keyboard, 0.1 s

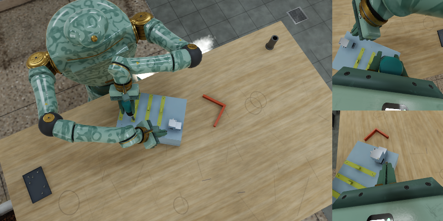R -15 1180 292, 65 72 24, 40 -6 -91, 2. L -160 1088 365, 4 86 -50, -100 4 -2, 33. Base. Camera 1384, 0 95 32, 100 0 0

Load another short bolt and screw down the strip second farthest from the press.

R> a17 f4 s5 k4 q4 x2 L> x33
